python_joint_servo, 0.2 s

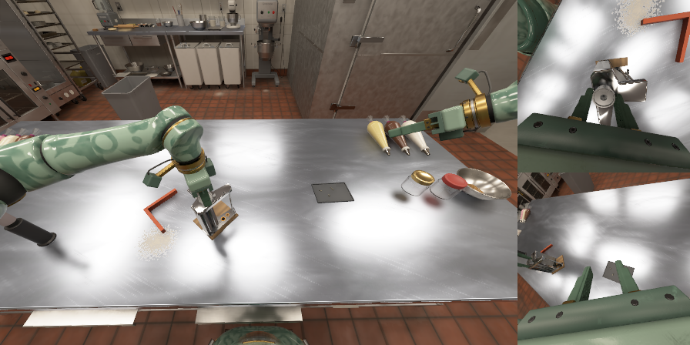R joints 93 75 -77 88 -80 70 -43, 569 -382 313, 48 57 -67, 57 -78 -25, 42. L joints 89 40 -83 113 -133 113 155, 445 150 187, -1 -2 -100, 87 49 -1, 38. Torso joints 303. Base. Head 0 46. Camera 161 0 579, 69 0 -72, 0 -100 0
right.servo_j([1.618, 1.306, -1.346, 1.534, -1.389, 1.216, -0.756])
right.gripper.move(0.042)
left.servo_j([1.555, 0.693, -1.457, 1.964, -2.324, 1.965, 2.698])
left.gripper.move(0.038)
torso.move(0.303)
base.move(0.000, 0.000, 0.000)
head.move(0.000, 0.807)

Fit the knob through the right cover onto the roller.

left.servo_j([1.562, 0.692, -1.454, 1.962, -2.320, 1.971, 2.694])
left.gripper.move(0.000)
head.move(-0.002, 0.808)
